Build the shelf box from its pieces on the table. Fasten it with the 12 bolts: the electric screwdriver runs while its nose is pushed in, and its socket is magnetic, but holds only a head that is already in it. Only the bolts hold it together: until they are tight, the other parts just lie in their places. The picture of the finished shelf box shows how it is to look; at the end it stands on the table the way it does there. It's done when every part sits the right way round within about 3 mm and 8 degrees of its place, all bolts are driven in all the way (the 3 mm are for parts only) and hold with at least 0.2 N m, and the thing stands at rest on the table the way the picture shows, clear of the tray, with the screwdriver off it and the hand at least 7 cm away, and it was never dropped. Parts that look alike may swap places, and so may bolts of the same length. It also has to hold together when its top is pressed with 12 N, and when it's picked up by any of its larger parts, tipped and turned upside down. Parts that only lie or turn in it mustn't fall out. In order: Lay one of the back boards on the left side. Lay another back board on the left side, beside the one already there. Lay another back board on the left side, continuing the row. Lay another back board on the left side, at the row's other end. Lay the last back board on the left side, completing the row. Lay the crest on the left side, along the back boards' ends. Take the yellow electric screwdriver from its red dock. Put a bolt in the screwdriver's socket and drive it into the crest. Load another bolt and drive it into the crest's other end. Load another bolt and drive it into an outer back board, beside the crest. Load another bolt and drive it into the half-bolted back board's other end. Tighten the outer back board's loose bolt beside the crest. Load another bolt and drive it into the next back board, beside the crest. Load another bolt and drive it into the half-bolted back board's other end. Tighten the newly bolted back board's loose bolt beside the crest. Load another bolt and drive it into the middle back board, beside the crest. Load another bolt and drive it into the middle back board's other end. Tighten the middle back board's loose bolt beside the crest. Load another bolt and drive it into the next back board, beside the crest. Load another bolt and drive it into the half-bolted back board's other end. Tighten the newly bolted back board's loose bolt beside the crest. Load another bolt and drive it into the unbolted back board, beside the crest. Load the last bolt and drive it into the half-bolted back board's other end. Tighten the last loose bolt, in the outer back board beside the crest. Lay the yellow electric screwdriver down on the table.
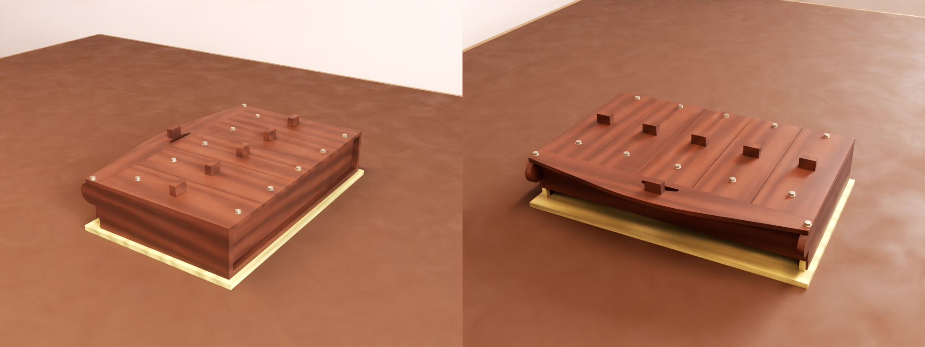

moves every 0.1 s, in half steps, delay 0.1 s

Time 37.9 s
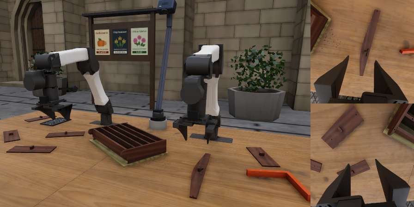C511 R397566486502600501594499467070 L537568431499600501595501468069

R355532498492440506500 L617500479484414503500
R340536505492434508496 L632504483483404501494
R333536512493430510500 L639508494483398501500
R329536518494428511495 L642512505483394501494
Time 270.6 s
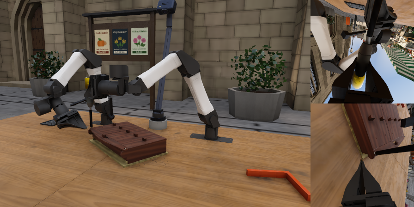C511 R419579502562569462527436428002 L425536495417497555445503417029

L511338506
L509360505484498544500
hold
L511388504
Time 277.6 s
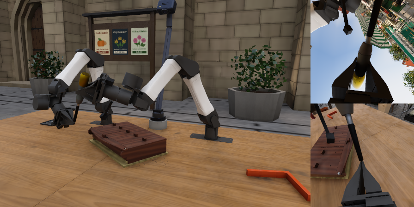C511 R413566478559552438428500431002 L424529466406465496493530405029

R501468502
R501470502492500491500 L501472508497502508500
hold
R500470500
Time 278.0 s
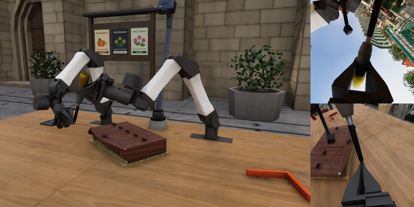C511 R413565478560552439428501431002 L424529466406465496492530405029

hold
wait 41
R499470498490500493514
R501470497490500493510
R499472498
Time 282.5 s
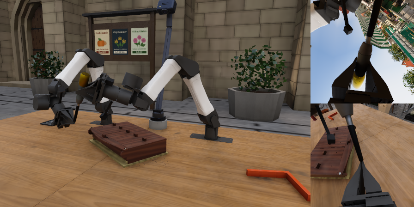C511 R414565478560551439428502431011 L424529466406466496492530405029

L503466507
hold
hold
hold
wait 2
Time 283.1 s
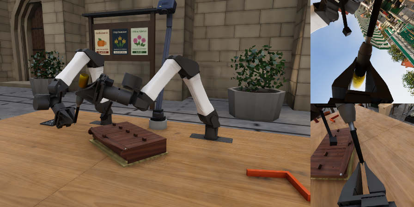C511 R414564478561549438428502431012 L424530466406467496493531405029

L503460507
R496484500496502500500 L511430506492502517500
R495492498497502503500 L522394506489502525500
R494502501500500504500 L528372505485502526500
R495516504 L531358511478506525500
R492528508499496512500 L534372529470514517500
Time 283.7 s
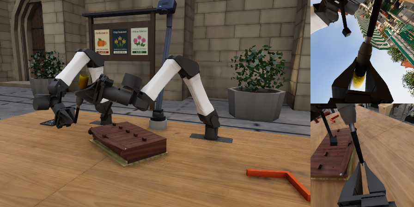C511 R414564478561550438428502431012 L424531465405468496494531405029

R486538513498494521505 L540394552464524507500
R473536518492488541500 L548414588452540499500
R458526525483482562500 L554436623442554493500
R443518534474474581500 L566456646437562491500
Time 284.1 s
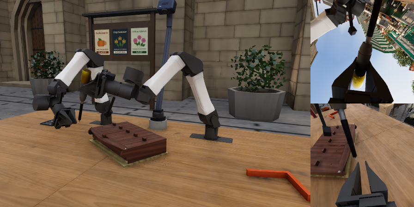C511 R412566479558552438430495429017 L427526471404472508485522404029

R430512544471468598503 L578470653437568491500
R417508554469460610500 L580478648445566494500
R411508565474454616500 L575480631454560499500
R408516573483450616500 L555492596467546499500
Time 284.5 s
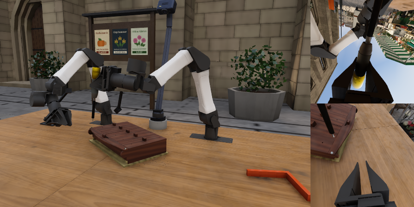C511 R404569484543564436445463425020 L434526488409486539460503408029

R406528579494446610500 L535512559479532498500
R404546590504442603500 L514524533488520497500
R400562601515438594504 L504530520494512496500
R398564610521436587500 L499526513
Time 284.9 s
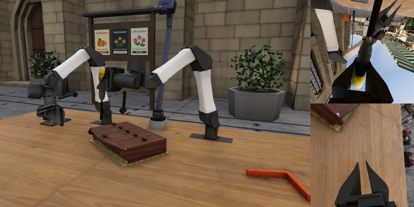C511 R391572494523576439484441421020 L439530496415494553447499415029

R398560617526434580500 L495522509496506502500
R398554626533430575497
R400550636539424570500 L497508508497504503500
R400540645544420566507
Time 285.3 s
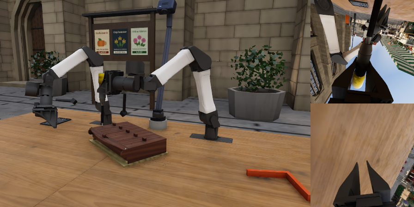C511 R378580508507586450524450417021 L439534497416497554446501416029

R400532651546418561500
R404522654549418553500
R408514654552418545500
R413506654554416538500
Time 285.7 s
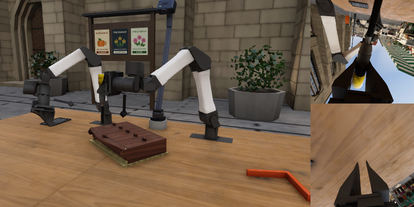C511 R364584526494594466560476423021 L439534497416497554446501416029

R415498655557416530500
R425494647554420522500
R435492636549430513500
R452498610543442503500
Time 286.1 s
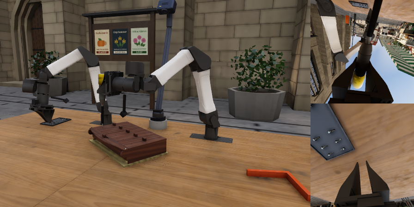C511 R353584545487598485583503444021 L439534497416497554446501416029

R468508586535456495500
R483518560525470491500
R495524537517484488500
R500522524510492489500
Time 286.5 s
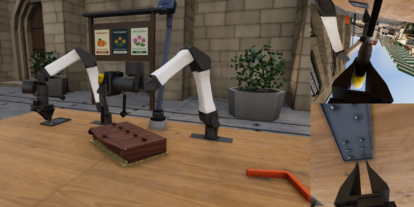C511 R349585557488599497592510461021 L439534497416497554446501416029

R500518515507496490500
R499512512
hold
R497504508
